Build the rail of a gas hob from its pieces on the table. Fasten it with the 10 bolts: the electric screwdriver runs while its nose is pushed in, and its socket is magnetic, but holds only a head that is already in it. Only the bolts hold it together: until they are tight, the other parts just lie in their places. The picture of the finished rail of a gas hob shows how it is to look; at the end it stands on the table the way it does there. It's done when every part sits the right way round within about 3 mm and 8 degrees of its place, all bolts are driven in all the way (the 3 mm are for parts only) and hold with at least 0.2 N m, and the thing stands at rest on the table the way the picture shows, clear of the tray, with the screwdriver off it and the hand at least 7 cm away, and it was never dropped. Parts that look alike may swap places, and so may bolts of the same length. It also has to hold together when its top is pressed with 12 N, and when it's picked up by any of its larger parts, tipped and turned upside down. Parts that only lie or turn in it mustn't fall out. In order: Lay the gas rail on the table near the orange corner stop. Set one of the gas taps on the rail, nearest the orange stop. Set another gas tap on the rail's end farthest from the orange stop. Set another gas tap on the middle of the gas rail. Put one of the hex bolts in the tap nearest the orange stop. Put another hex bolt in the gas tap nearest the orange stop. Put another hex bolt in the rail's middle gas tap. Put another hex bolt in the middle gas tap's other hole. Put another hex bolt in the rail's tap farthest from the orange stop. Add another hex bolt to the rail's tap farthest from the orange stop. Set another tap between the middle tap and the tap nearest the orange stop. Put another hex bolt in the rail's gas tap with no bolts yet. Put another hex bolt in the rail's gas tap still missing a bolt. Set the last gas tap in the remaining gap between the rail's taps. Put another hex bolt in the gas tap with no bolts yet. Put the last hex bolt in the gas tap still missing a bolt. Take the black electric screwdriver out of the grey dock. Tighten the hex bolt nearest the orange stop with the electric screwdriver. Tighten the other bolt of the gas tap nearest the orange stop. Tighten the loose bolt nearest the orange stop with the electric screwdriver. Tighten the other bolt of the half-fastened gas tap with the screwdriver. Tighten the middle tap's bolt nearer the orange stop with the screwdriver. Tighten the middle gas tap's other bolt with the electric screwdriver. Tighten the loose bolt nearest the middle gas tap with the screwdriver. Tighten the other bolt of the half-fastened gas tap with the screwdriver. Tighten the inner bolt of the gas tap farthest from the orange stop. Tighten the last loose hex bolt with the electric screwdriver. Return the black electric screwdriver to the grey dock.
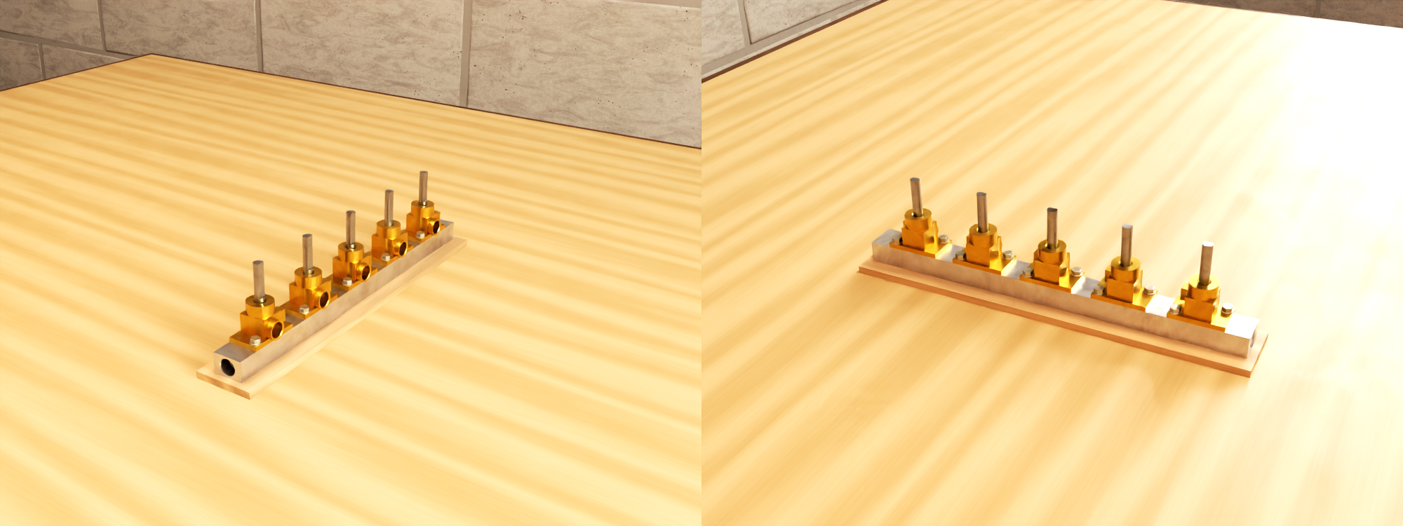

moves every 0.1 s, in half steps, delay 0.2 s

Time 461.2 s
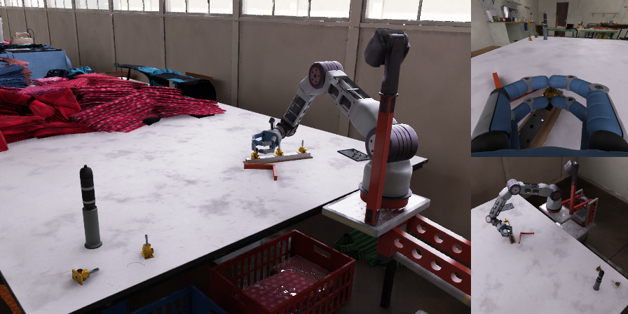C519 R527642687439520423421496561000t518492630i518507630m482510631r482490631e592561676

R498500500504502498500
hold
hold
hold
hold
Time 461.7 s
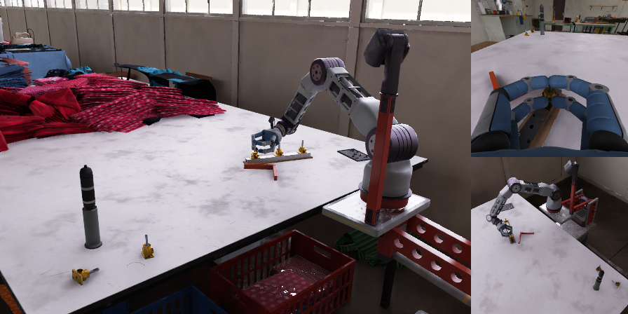C519 R527642687438524426423495563000t518492630i518507630m482510631r482490631e593558675

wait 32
R502502498
R502504498
R500504500
R500504500
R500504500
R500504500
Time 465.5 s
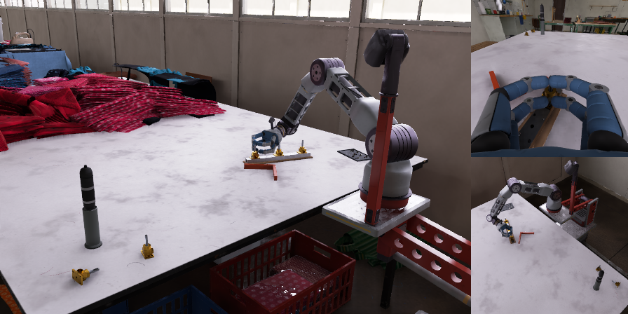C519 R527642687438524426423495563000t518492630i518507630m482510631r482490631e593558675

hold
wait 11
R502500500
R502502500500500502500
hold
hold
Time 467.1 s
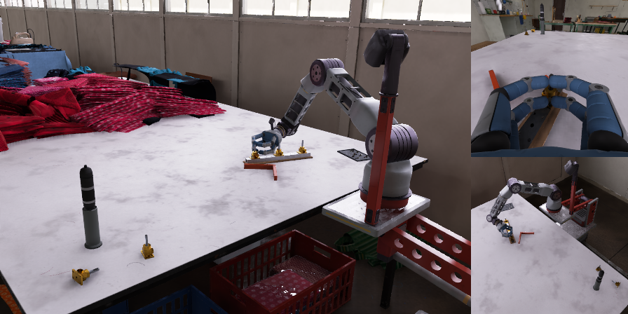C519 R527643687438524426423495563000t518492630i518507630m482510631r482490631e593558675

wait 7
R500502500
R500504500
R500506500
hold
hold
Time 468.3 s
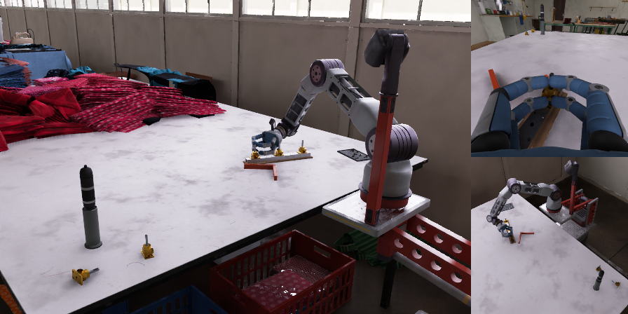C519 R527644687438524426423495563000t518492630i518507630m482510631r482490631e593559675

hold
hold
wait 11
R500502500
R500504500
R498506500
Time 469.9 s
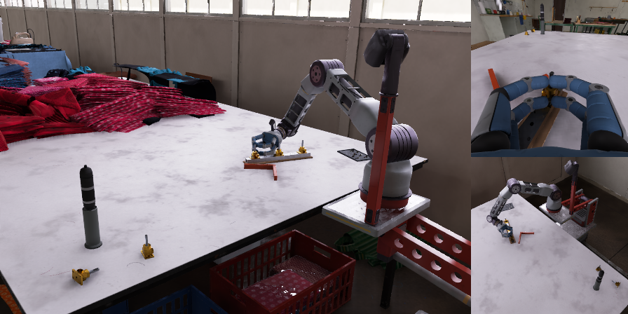C519 R527644687438524426423495563000t518492630i518507630m482510631r482490631e593559676

R498506500498500500500
hold
R500504500
Rt500499500i500501500m500499499r500501499
Rt500497500i500503501m500501500r500499500
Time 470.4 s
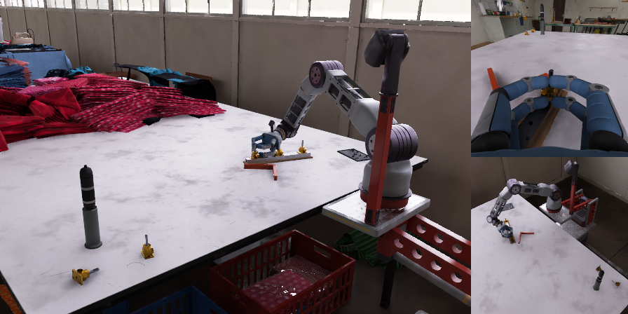C519 R527645687438523425423495563000t518492630i518507630m482510631r482490631e592560676

Rt500497500i500504501m500502500
Rt500497500r500498500
Rr500499500
R500498500
R500490500i500501500
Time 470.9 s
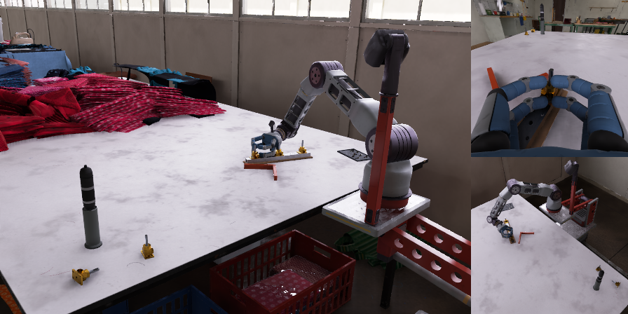C519 R527645687438523425423495563005t518489630i518510631m482511631r482489631e592561676

R500478500
R500466500
R500456500
R500448500
R500448500
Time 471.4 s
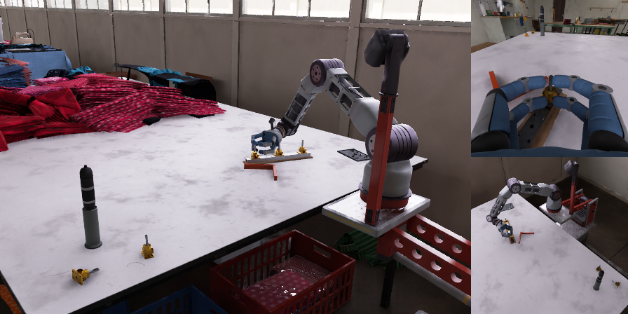C519 R527641687438523425423495563007t518488630i518512631m482512631r482489630e593558675

R500454500
R500466500
R500484500
hold
hold
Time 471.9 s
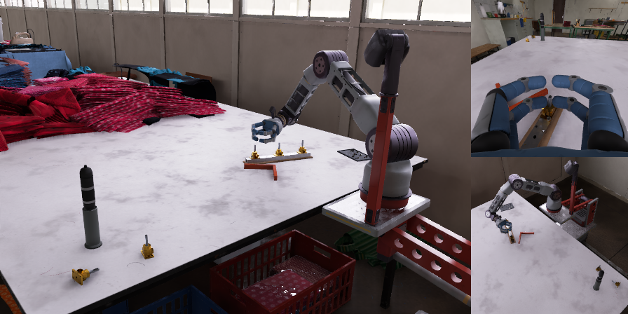C519 R527629687438523426423495563007t518488630i518512631m482512631r482489630e595550671

hold
hold
hold
hold
hold
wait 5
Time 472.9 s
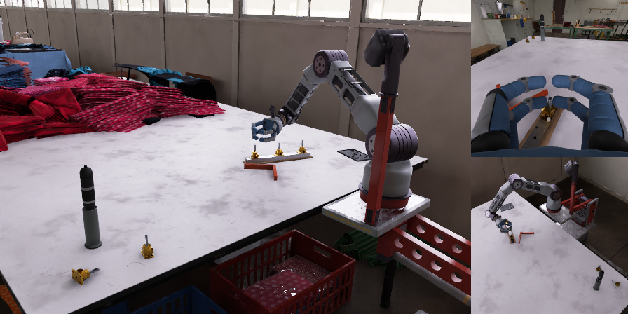C519 R527629687438523425423495563007t518488630i518512631m482512631r482489630e595550671

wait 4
R506500502t500498500i500502500m500502500r500497500
R522500503502500496500
R542500509504500492500i500502500
R560498515506502488500r500499500
R576500518510502484500
R591500520514502480500
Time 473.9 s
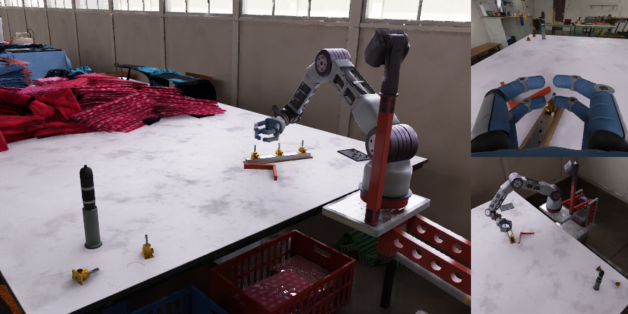C519 R531629688438526426423497563011t518486630i518513631m482513631r482486631e597548671

R601502524515504474500
R605502523515506470500
R605502523517506468500
R603502524521506467500
R603502524523508465500
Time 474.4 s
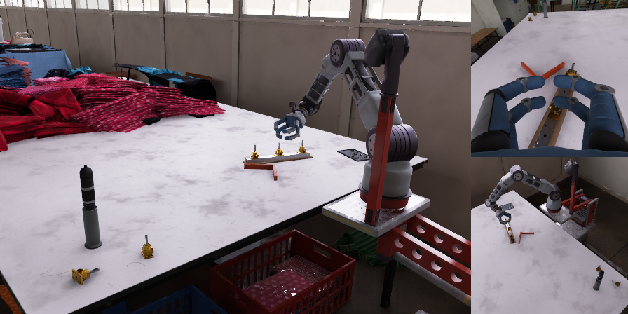C519 R556629693442546433426505567012t518486630i518514631m482514631r482486631e611538668

R603504524523510463500
R603504526523512463500
R603504524523512465500
R603502524525512465500
R605502525525514467500
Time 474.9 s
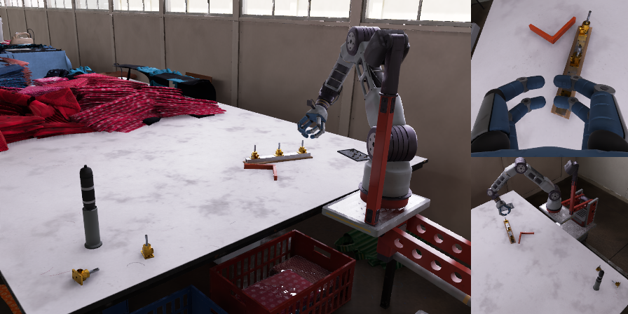C519 R584631700456574449435513575012t518486630i518514631m482514631r482486631e622526659

R605504525525514467500
R605506525525514469500
R603504524525512471500
R603506524523512475500
R595518524521512477500
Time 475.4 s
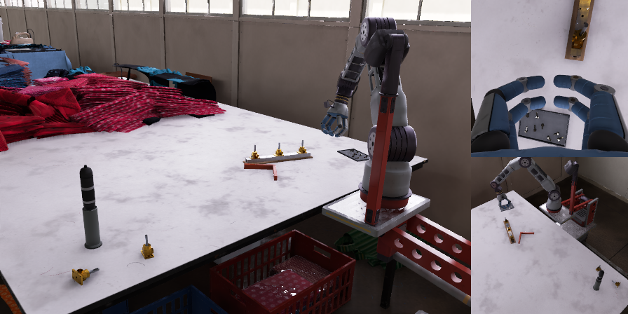C519 R613633707475593473449511585012t518486630i518514631m482514631r482486631e631517649

R574546518520512480500
R548570513518510482500
R522576507514508486500
R504566502512506490500
R498550500508504494500
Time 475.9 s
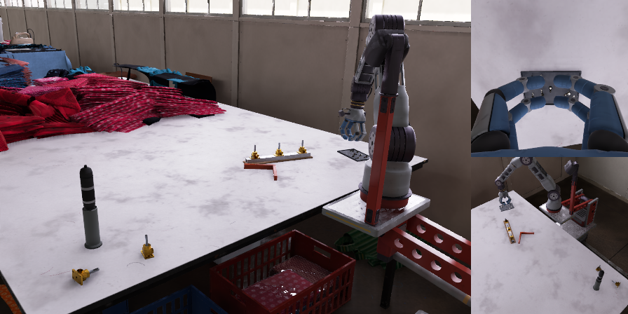C519 R635642713492599493460503592012t518486630i518514631m482514631r482486631e636516648

R500532500
R500520500502500498500
R500512500
R500508502
hold
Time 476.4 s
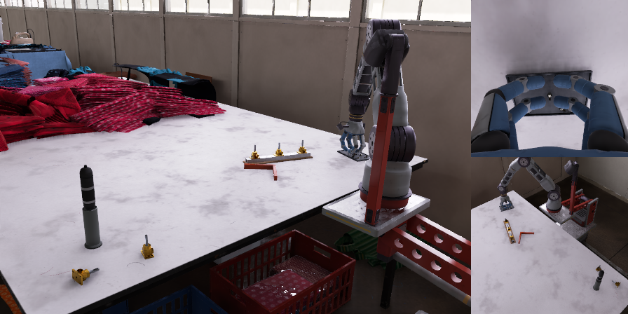C519 R636654714497600499463500593012t518486630i518514631m482514631r482486631e636520653

hold
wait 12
R500502500
R500508498
R500512498
R502512500
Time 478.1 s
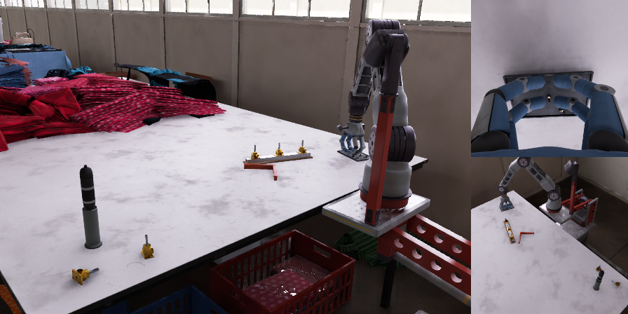C519 R636655714497600499463500593012t518486630i518514631m482514631r482486631e636520653

R502508500
R500504500
hold
hold
hold
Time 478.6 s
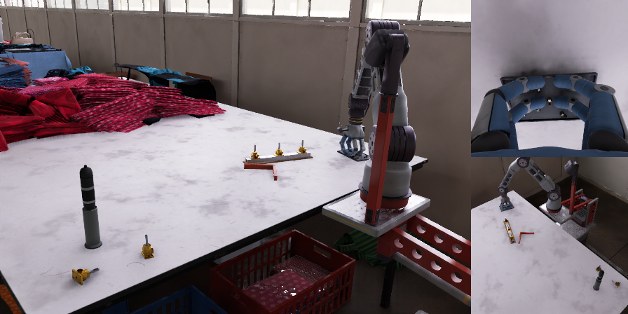C519 R636657714497600499463500593012t518486630i518514631m482514631r482486631e636521655

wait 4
Rt500503500i500497500m500497500r500503500
Rt500505500i500495500m500495500r500505500
Ri500495500m500495500
Rt500504500i500495500m500495500r500505500
Rt500503501i500495500m500495500r500505500
Rt500503501i500495500m500500499r500500499
R500498500t500504500r500500499
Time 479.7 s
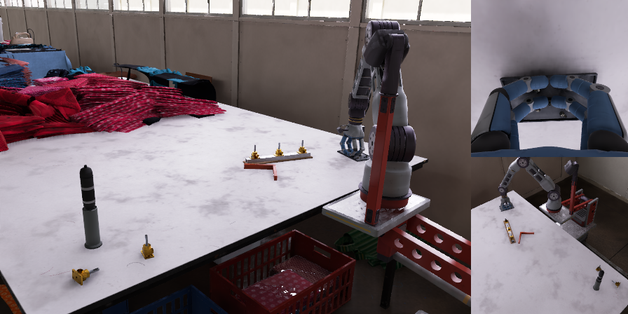C519 R636657714497600499463500593001t518492630i518508631m482510631r482490631e636521655

R500492500t500500498i500498498m500496497r500504497
R500484500t500499498
R500478500t500500499i500497498m500495499r500505499
R500480500
R500488500t500502500r500505498
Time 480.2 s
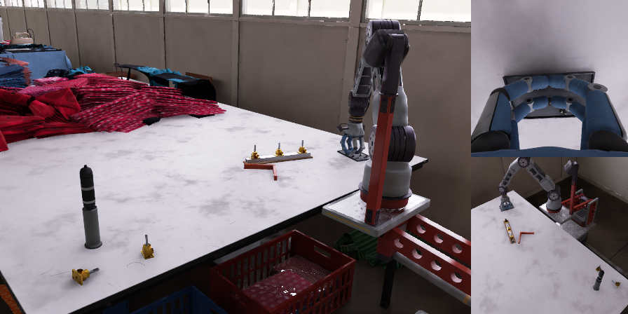C519 R636655714497600499463500593000t518492630i518506631m482510631r482490631e636521654

Ri500498499
hold
hold
hold
Rm500495497
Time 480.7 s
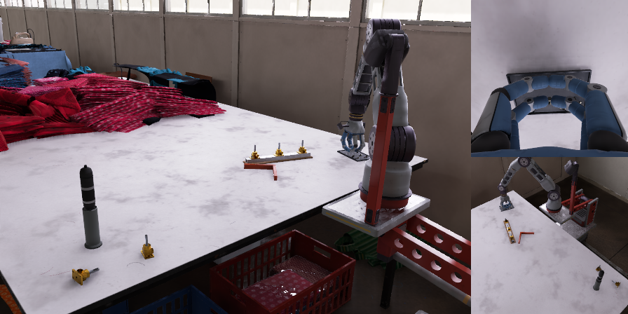C519 R636653714497600499463500593000t518493631i518506631m482510632r482490632e636519652

hold
hold
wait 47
R500488500498500502500
R500470500496498504500
R496450498492494506500
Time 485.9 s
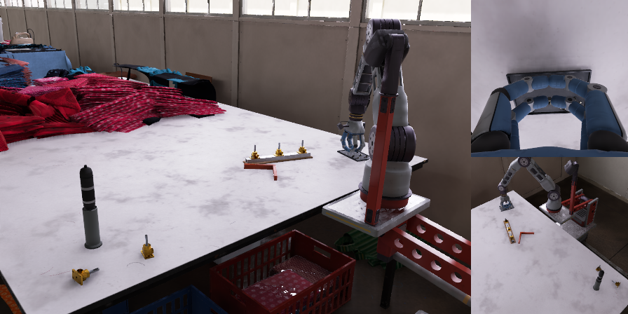C519 R636652714497600499463500593000t518493631i518506631m482509632r482490632e636519652

R486440496488494508500
R462444493482492514500
R432456486478488519500
R418468484476486521500
R416476484475486523500
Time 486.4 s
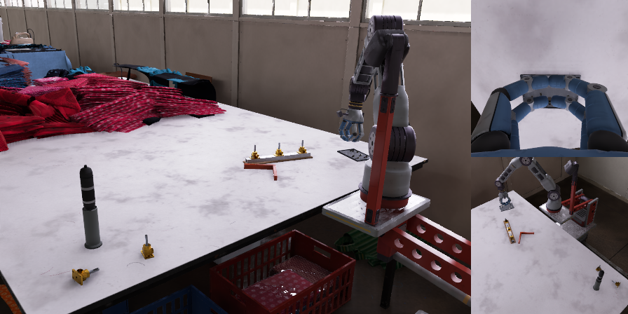C519 R631639712489599488457506590000t518493631i518506631m482509632r482490632e635516648

R422484486475486527500
R426486488477486527500
R432486488477488527500
R434486488477488527500
R436488490477488529500
